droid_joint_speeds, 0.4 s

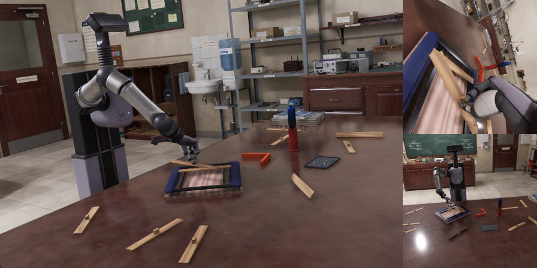R joints 118 16 12 75 36 -39 -132, 592 -103 91, 30 1 -95, 2 100 2, 0, tips 13 34 104, 13 49 105, 5 38 52, -8 36 47. Torso joints 730. Base. Camera 1625 -1333 526, -61 77 -20, 79 60 -11

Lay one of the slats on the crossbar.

[-0.23, -0.18, 0.10, -0.40, -0.25, -0.50, -0.17, 1.00, 0.000, 0.000, 0.000, 0.000, 0.000, 0.000, 0.000, 0.000, 0.000, 0.000, 0.000, 0.000, 0.000, 0.000, 0.000, 0.000]
